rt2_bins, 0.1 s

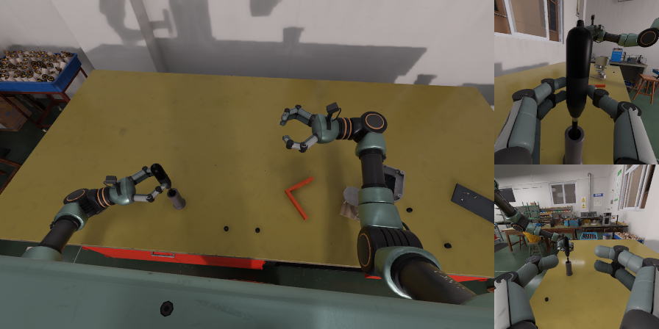R 531 -47 350, -11 99 0, 99 11 0, 48, tips 0 -33 129, 12 31 130, -12 32 131. L 425 305 192, 41 -91 3, -91 -41 0, 26, tips 0 22 145, 12 -21 146, -12 -21 146. Base. Camera 123 8 799, 54 5 -84, 10 -100 0

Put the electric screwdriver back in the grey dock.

0 128 128 128 128 128 128 159 128 128 128 128 128 128 128 128 128 128 128 118 128 128 128 232 128 128 128 128 128 128 128 128 128 128 128 128
